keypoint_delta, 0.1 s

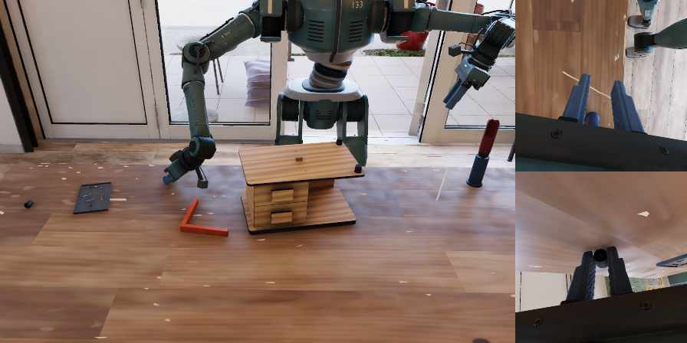R -280 738 1148, -59 73 35, -51 0 -86, 16. L 551 476 1149, -37 93 7, 19 0 98, 26. Base. Camera 753, 0 53 85, 100 0 0

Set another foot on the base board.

R500498500491500487507500513 L500500500 B500500500
